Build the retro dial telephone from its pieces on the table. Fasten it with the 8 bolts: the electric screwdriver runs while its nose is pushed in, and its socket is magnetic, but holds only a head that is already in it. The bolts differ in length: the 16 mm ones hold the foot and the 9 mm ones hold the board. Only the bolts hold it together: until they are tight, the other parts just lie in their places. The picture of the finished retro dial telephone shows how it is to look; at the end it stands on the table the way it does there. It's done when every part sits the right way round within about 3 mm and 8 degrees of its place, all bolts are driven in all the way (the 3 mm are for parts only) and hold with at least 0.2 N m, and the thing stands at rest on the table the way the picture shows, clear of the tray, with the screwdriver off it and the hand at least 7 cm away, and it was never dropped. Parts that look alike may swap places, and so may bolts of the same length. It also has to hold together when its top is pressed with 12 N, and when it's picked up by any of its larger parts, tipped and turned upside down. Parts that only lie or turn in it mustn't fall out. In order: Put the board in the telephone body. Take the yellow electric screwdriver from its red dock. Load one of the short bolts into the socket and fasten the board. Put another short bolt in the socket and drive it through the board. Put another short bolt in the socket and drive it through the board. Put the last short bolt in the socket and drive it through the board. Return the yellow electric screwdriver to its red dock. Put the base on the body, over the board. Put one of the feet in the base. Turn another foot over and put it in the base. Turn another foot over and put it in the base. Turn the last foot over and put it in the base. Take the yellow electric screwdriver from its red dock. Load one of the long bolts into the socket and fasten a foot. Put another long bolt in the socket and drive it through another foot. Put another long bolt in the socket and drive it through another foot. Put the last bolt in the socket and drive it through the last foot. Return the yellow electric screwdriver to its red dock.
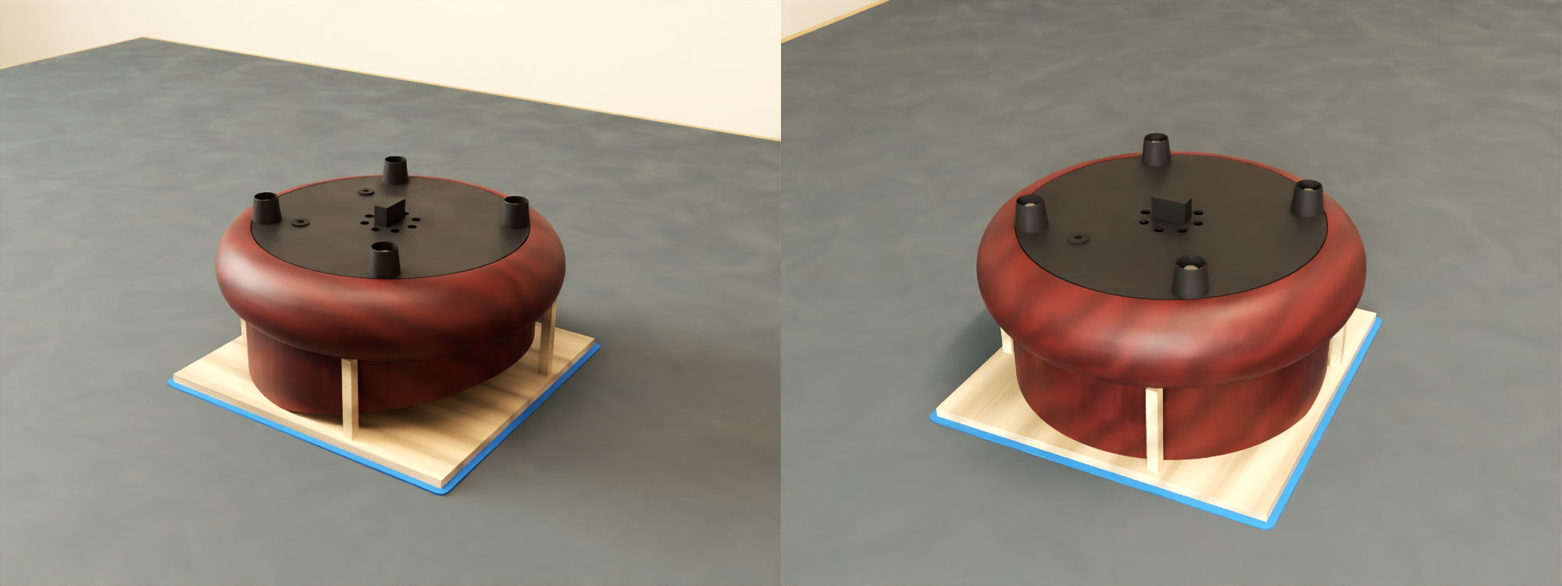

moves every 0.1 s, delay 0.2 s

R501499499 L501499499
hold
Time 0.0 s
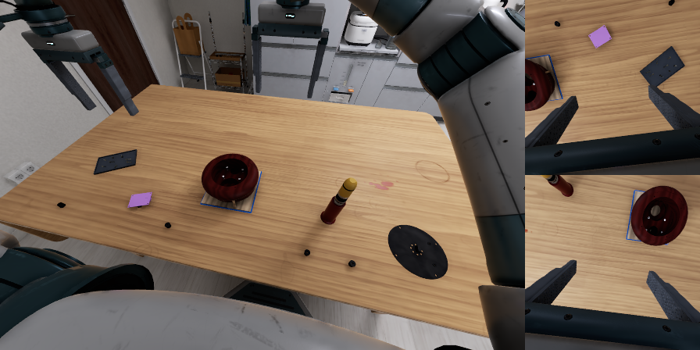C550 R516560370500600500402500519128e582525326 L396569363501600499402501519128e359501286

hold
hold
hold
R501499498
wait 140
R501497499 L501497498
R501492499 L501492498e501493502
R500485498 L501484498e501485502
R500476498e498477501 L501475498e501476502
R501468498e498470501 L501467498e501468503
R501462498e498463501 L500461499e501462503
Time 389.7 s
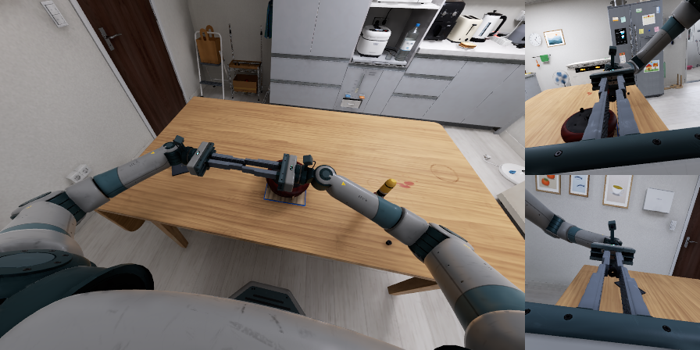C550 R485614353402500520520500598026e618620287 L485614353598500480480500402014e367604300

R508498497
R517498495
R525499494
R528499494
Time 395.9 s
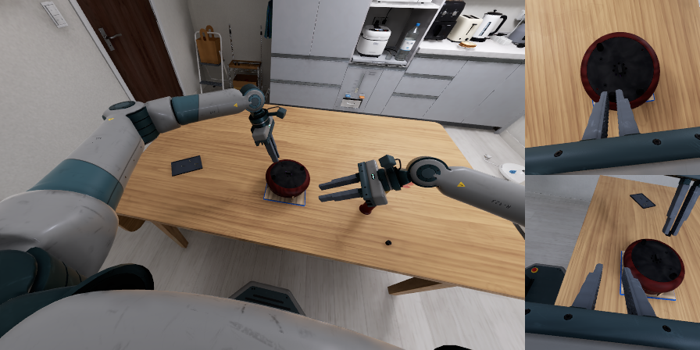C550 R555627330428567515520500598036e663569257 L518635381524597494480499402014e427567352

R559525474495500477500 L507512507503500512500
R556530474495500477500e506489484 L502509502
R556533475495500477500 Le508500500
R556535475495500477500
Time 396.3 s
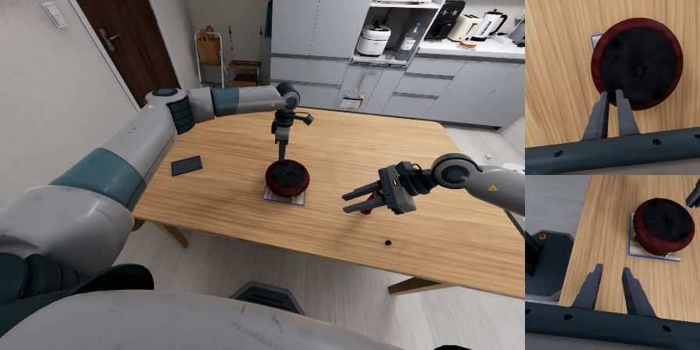C550 R575633323446583511520499598036e665565249 L522640386501600500481500402014e443564354

R557535474495500477500
R557536473495500477500
R556534473495500477500
R555533474495500477500
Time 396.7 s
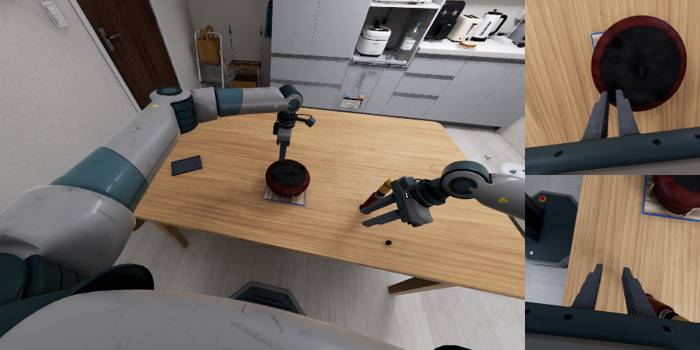C550 R593644315468594507520500598036e667563245 L523640386500600500481500402014e444564354

R550531476496500479500
R541525480496499482500
R530517486497499487500
R517509492498500492500
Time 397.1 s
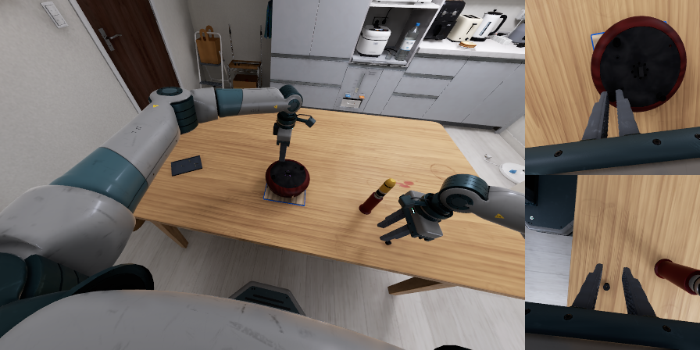C550 R610655307490600502520500598036e667564242 L523640386500600500481500402014e444564354

R508504496
hold
hold
hold
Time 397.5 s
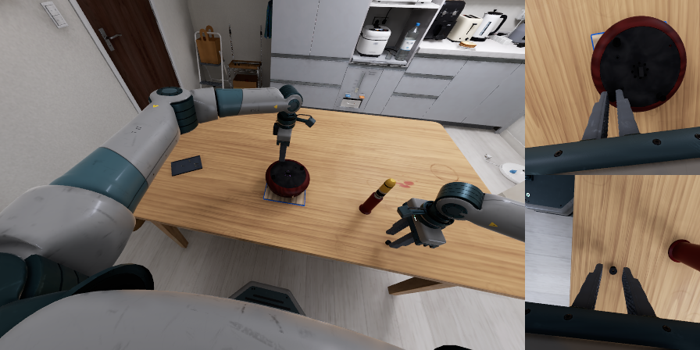C550 R616659305499600500520500598036e667565241 L523640386500600500481500402014e444564354

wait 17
R499500499500500500503 L498500499
R501503500 L498501499
R503508500500500500492 L498504499
R505514500 L498508498
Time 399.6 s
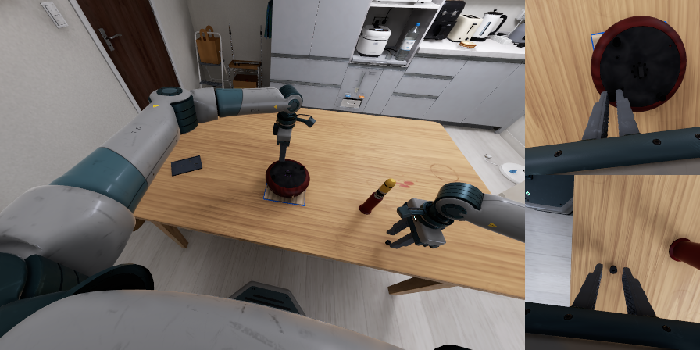C550 R616659305499600500520500598039e667565242 L523640386500600500481500402014e444564354

R505517500 L498511498
R503518500 L498511499
R501515500 L498509499
R500510499 L499506499
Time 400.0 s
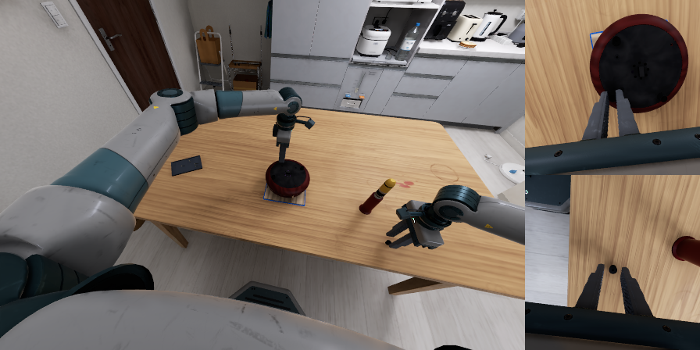C550 R618664305499600500520500598030e667566242 L523643386500600500481500402014e444565354

R499506499 L499503499
hold
hold
hold
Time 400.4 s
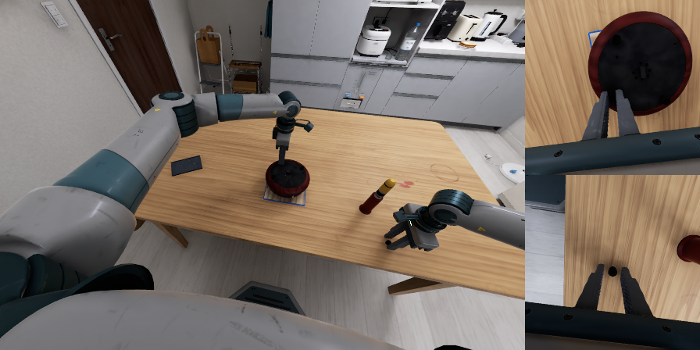C550 R619667305499600500520500598030e666568242 L522645386500600500481500402014e444566354

R499499500501500500477 L499500500500500500515
L499500500500500500510
hold
L499499499
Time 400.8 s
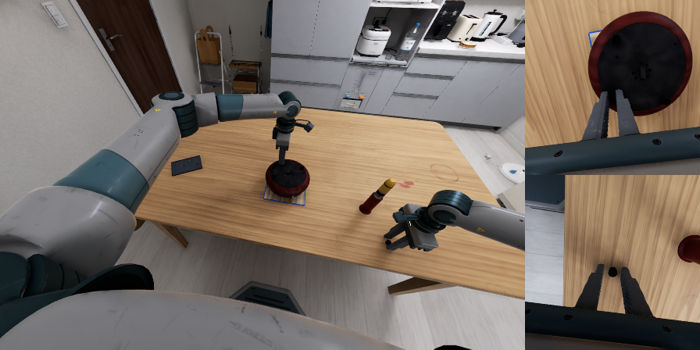C550 R619667305499600500520500598016e666568242 L522645386500600500481500402029e444567354

hold
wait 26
R499497499 L499497499
R499493499 L499493499
R497487499 L497487499500500499500
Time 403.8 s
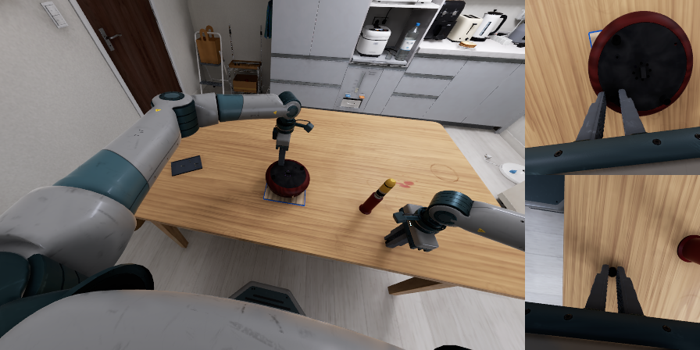C550 R619667305499600501520500598015e667568242 L522645386500600500481500402024e444567354

R491481500500500502500 L493480498500500496500
R480476501501500505500 L485477496499500491500
R465475504502500510500 L473479493497500483500
R451476505503500514500e499496507 L461482491495500476504
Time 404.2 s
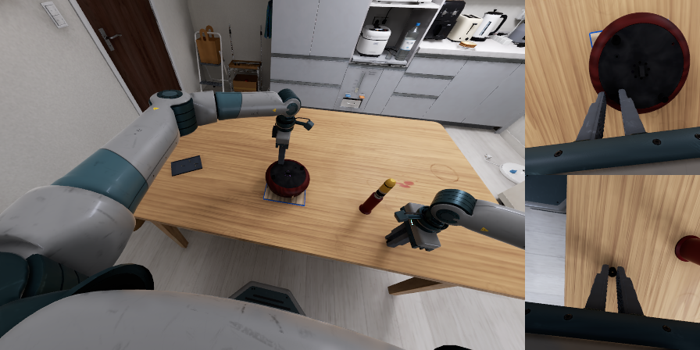C550 R617664305498600501520500598015e667566241 L521642386502600500481500402024e439564354

R441478507503500517500 L453485490493500471500
R435479507503500518500 L449486489493500468500
R433480506504500519500 L447487489493500466497
R433480506504500520500 L446486488493500466500
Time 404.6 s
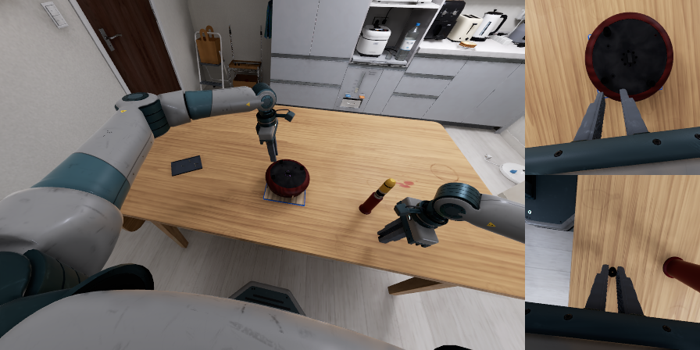C550 R603657307484599504520500598015e667565243 L511636383527596495481500402028e412569348

R433480506504500521500 L445485489493500466500
R434478506504500521500e496507515 L444484489493500466500
R434478506504500520500 L444484490493500466500
R435478506505500520500 L445484489493500466500
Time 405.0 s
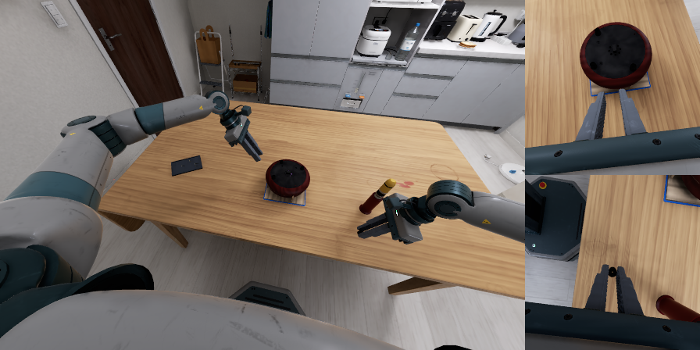C550 R582650309464593507520500598015e666568247 L494632380559580489481500402025e385578333

R434478506505500520500 L451482486493500466504
R435479507504500520500 L461480479493500466500
R437479509504500520500e490516523 L477477468493500466500e475522460
R440480513504500520500 L491474459493500467497
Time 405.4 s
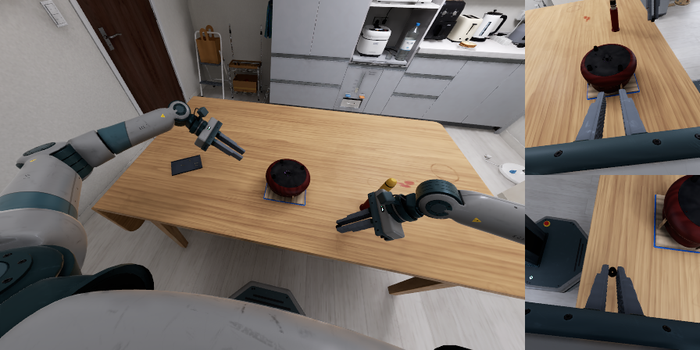C550 R562643311445583511520500598015e664571253 L478626376583553484481500402029e370585317

R443479520504500520500 L502471452494500467500
R445479526504500519500 L507472452494500470500
R446479531505500519500 L508477459495500476500
R446478533505500520500e479524534 L506484470496501482500
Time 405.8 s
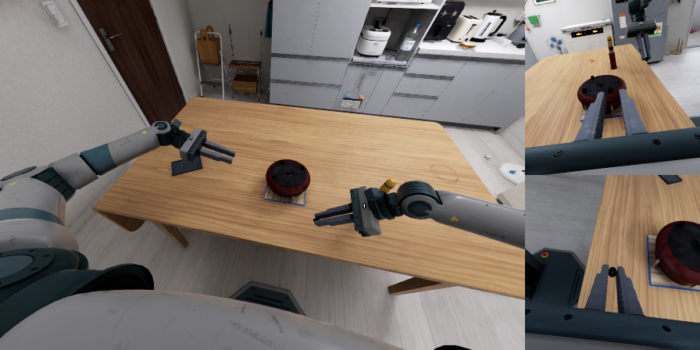C550 R543638316429569514520500598015e660578262 L474619364596520482481500402026e363592304

R447479535505501520500 L504490482
R447478535505501520500
R448478535504501520500
R448477534504501520500
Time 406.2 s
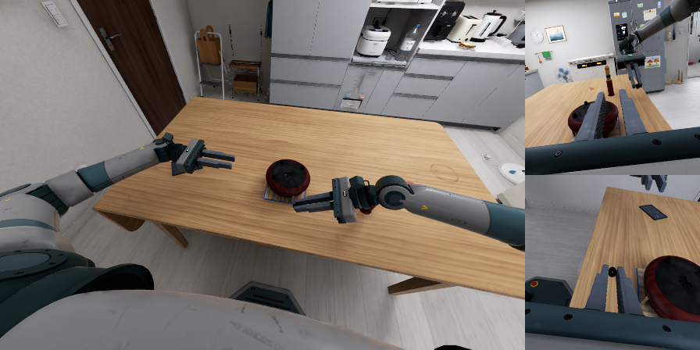C550 R526631326416552516519500598015e653585273 L476614355598501481481500402026e362596299

R448477534504501520500
R448477534505501520500
R449477534505501520500
R450477533505501520500
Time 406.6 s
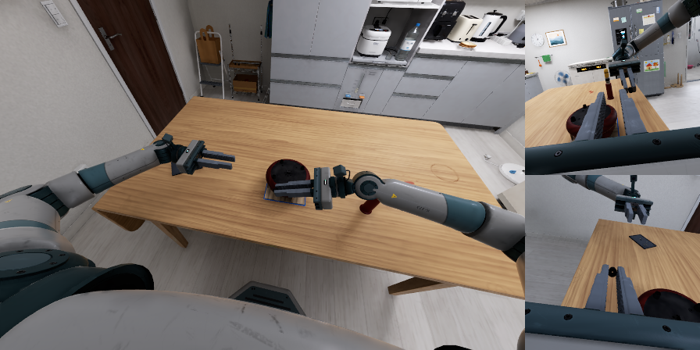C550 R509624337407532518519500598015e642598281 L476613355598500481481500402026e362596299

R451477532504501519500
R456479528504501517500
R466483522503501514500
R477488515502501510500
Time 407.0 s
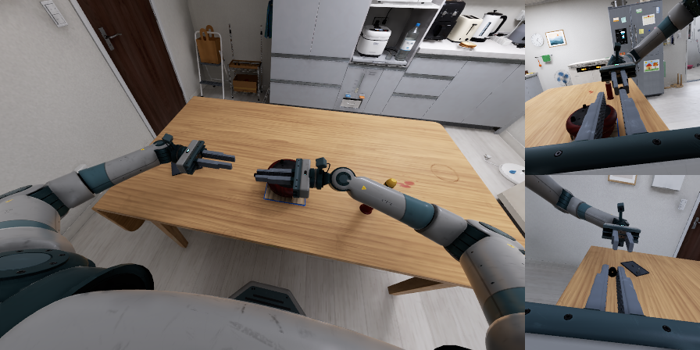C550 R493617348403511519519500598015e625615285 L476613355598500481481500402026e362596299

R488493508
R495496503501500503500
R499498500
hold
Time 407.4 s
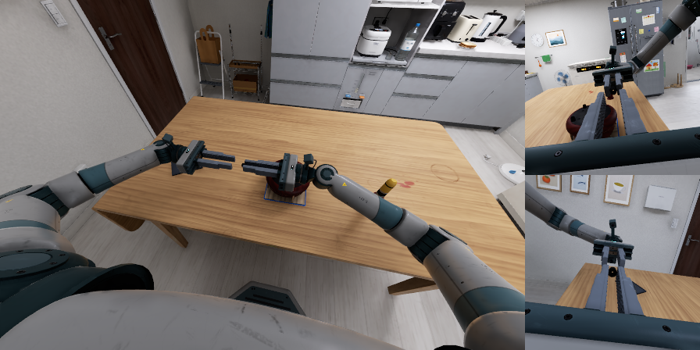C550 R485614353402501520520500598015e616622286 L476613355598500481481500402026e362596299

hold
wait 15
L502499498
L505499498
L510499497
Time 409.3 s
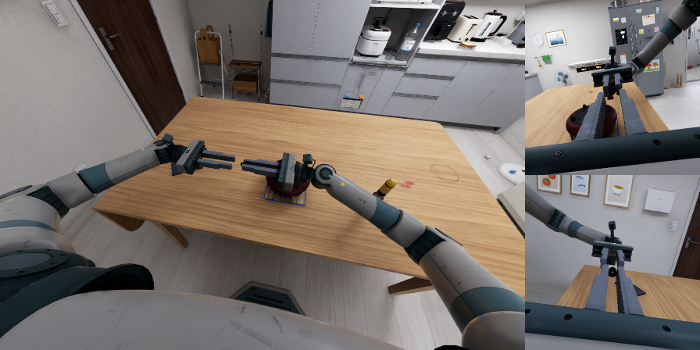C550 R485614353402500520520500598015e616623286 L476613355598500481481500402026e362596299

L517499496
L520499495
L521499495
L517499495
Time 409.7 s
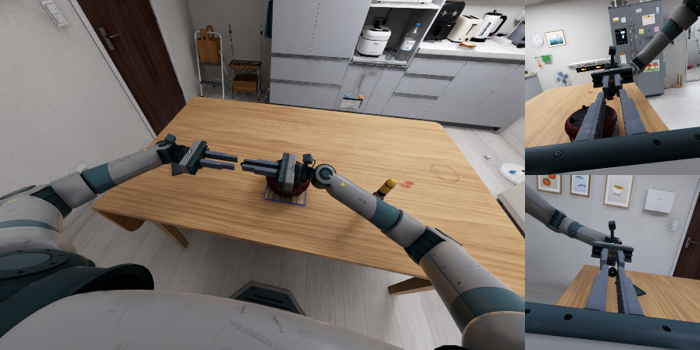C550 R485614353402500520520500598015e616623286 L480613354598500481481500402026e364598300

L513499496
L508499497
hold
hold
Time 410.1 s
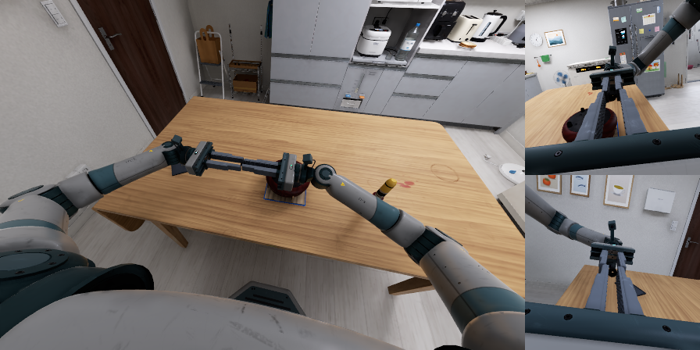C550 R485614353402500520520500598015e616623286 L485614353598500481481500402026e365599301

L501499499500499500481
hold
hold
hold
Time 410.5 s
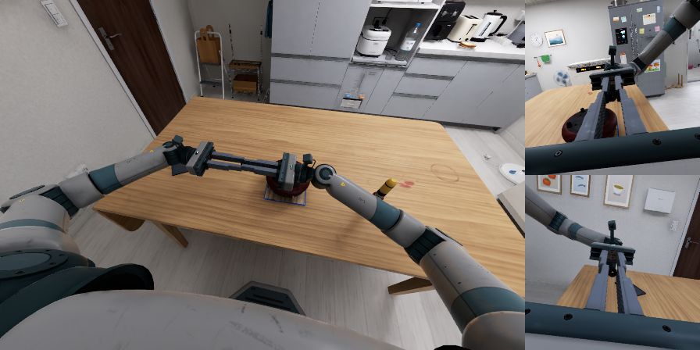C550 R485614353402500519519500598015e616623286 L485614353598500481481500402014e365599301

hold
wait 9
R501499499500500500514
R501499499500500500511
hold
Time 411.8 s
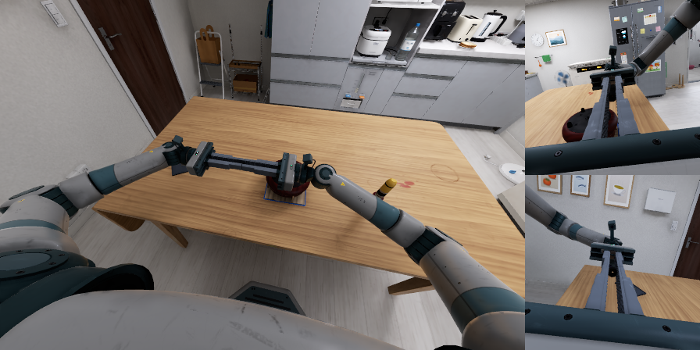C550 R485614353402500520520500598019e616623286 L485614353598500481481500402014e365599301

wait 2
R505499498
R510499497
R520499495
R526499494
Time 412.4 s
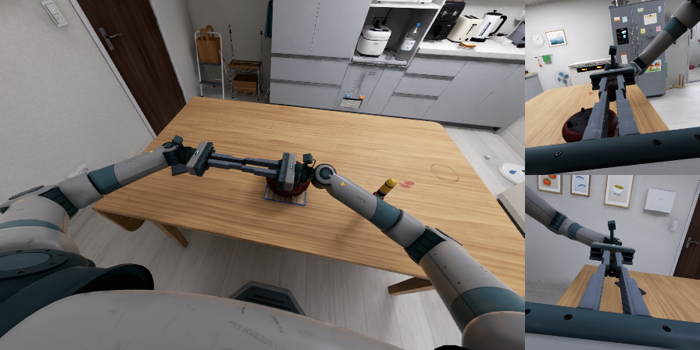C550 R486614353402500519519500598026e617622285 L485614353598500482482500402014e365599301

R527499493
R522499494
R513498495
R507499497 L501499499
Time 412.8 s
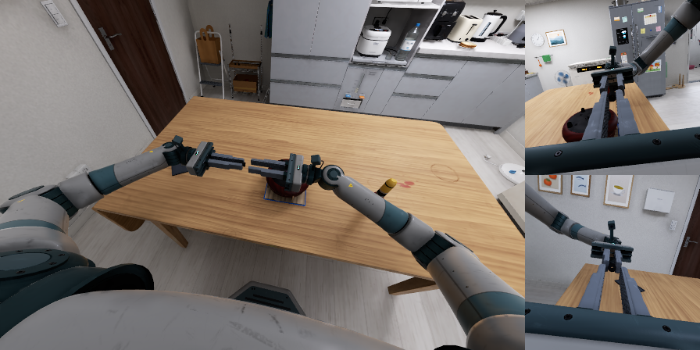C550 R493614352402500520520500598026e621622280 L485614353598500481481500402014e365599301

hold
hold
hold
hold
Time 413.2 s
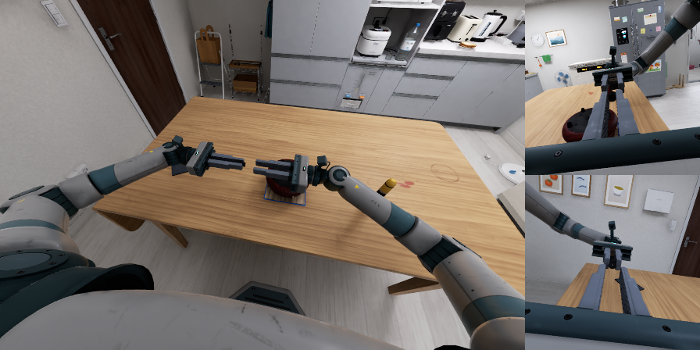C550 R495614351402500519519500598026e622623279 L485614353598500482482500402014e365599301

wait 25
R501499499501500500503
R507498498502500497500 L506501499501500504500
R515497497503500493506e518479503 L512504499502500509500
R530496495507500486500 L525510498504501519500
R545496493510499480507 L536516498505500527500
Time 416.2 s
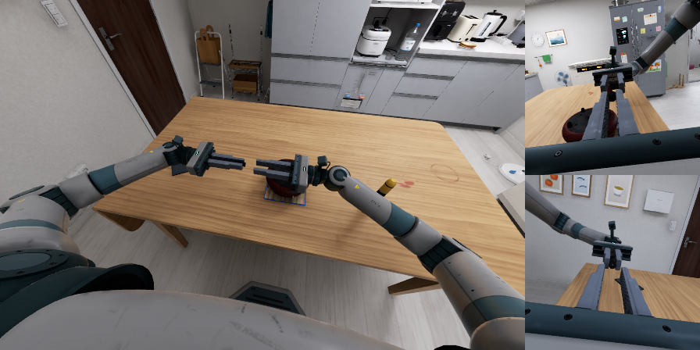C550 R496614351402501519519499598035e624621279 L486614353598501481481500402014e365599302

R556494492513497475500 L544520498507500534500
R562494491513495472508 L546521499508500537500
R564493491513494471500e545432496 L546521500509500539500
R566492491513493470507 L545521501509500540500e550449566
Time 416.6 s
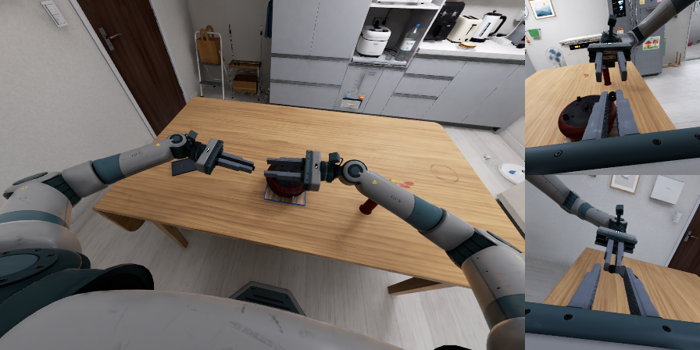C550 R509613350404519519516484597050e639604280 L497620353594529481480499402014e370590314

R568491490513491470500 L544520501510499540500
R569490490513490469505 L542519502510499541500
R569491490512488469500 L542518503510499541500
R569491491511487469500 L541517504510499541500
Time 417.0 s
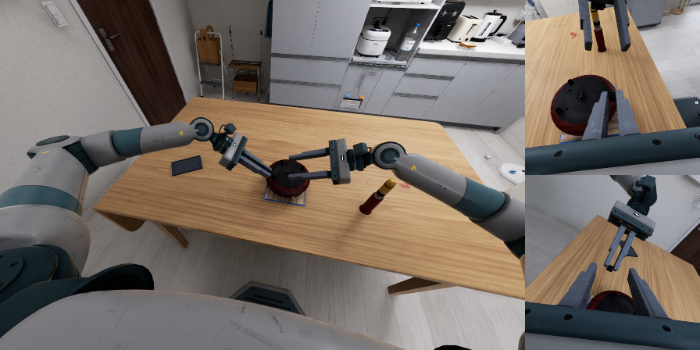C550 R530611347413546517501467594062e651584276 L512627352573567484479499402014e387575334

R570491491510486470500 L541516504510499541500
R570491490509484470500 L541515504510499541500e627458538
R571493490508483470500e509466496 L537514503509499537500
R571496490506482470505 L532515502508499532500
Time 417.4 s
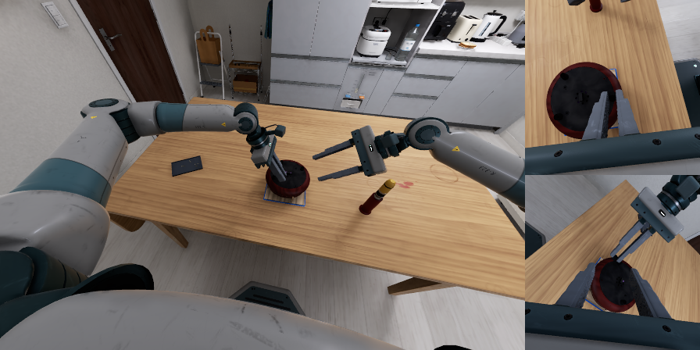C550 R551609344430570514476459588062e656571273 L525634353537592491480499402014e421563351

R571499492505482470500 L522513500506500523500
R569503493503481471497 L513513499504500514500
R570507493502480471500 L505509499
R571508494501480471500e501484500
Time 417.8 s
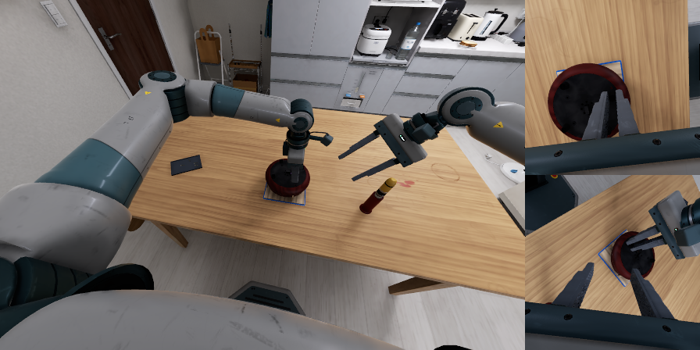C550 R574606342453588509448464578067e658560271 L534637354504600499480499402014e449554354

R570509494500480472500
R568508494498480473500
R557507495498483477500
R543505496498487482500
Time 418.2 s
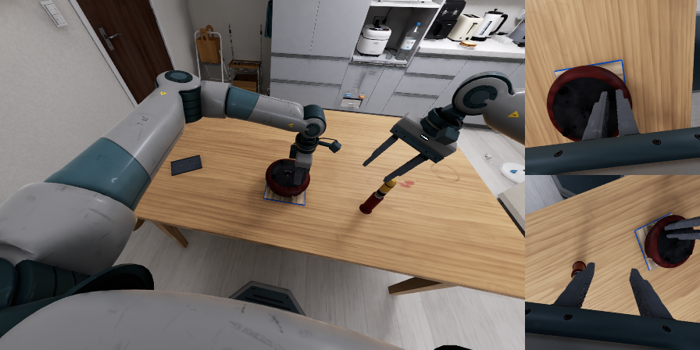C550 R596609340480598504425482563064e659556270 L535639354500600500481500402014e452555354

R526503498498492489500
hold
hold
R500499499
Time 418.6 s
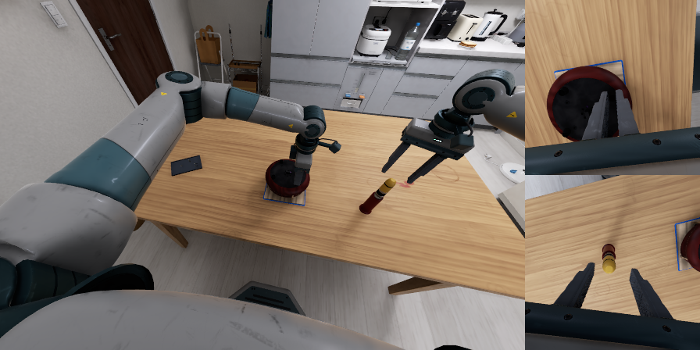C550 R610611339498600500415498553064e659555270 L535640354500600500481500402014e451555354

hold
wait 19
R498502499 L498501499
R498507500 L498503499
R498517500 L498506499
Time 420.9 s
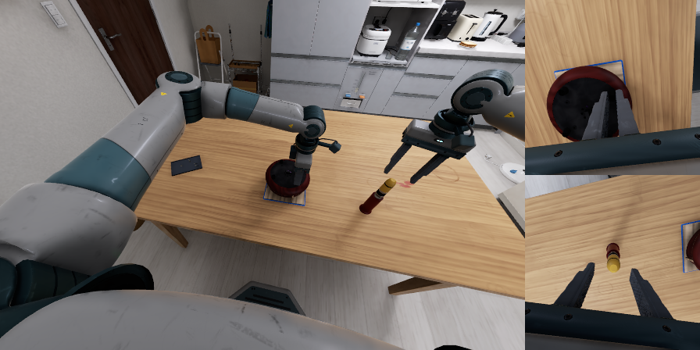C550 R611612339499600500415499552064e659555270 L535640354501600500481500402014e451555354

R498526500 L498509500
R498536500 L498510500
R498542500500500500497 L498510499
R498545500e498517500 L499507499
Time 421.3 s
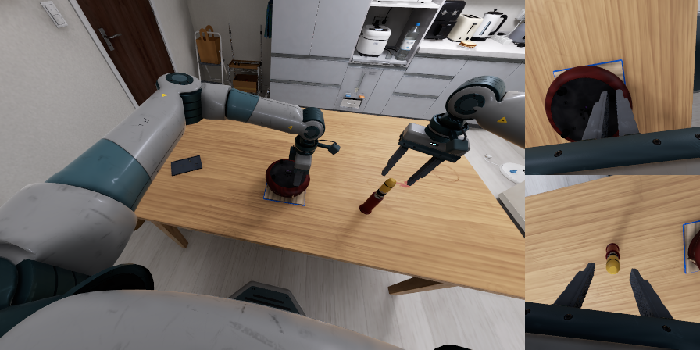C550 R611617340499600500415499552064e659558270 L535642354500600500481500402014e451557354

R499544499501500499490 L499505499e502507499
R499538499
R499532498501500500495 L499501499500500500514
R499523499 L499500499500500500510
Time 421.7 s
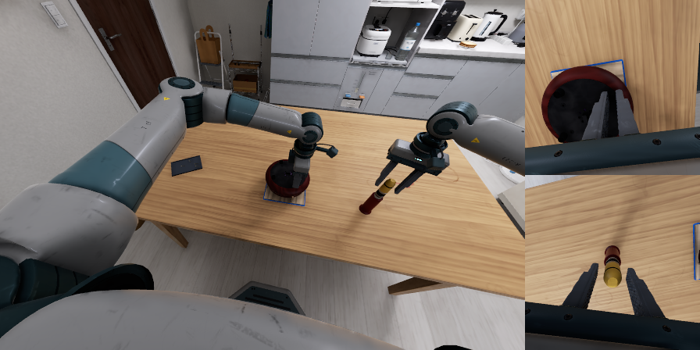C550 R610633340499600500415500552051e658565269 L535646354500600500481500402014e451560354

R499514500
R499507499 L499499499
hold
hold
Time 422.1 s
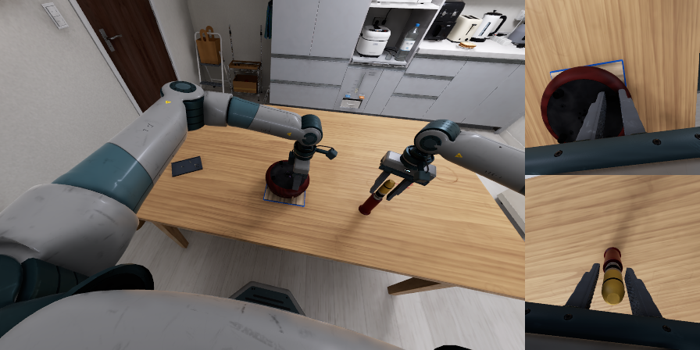C550 R611641340499600500415499552046e658568269 L535647354500600500480500402024e452561354

hold
R499499499500500499460
R499499499500500499460
R499499499500500500460
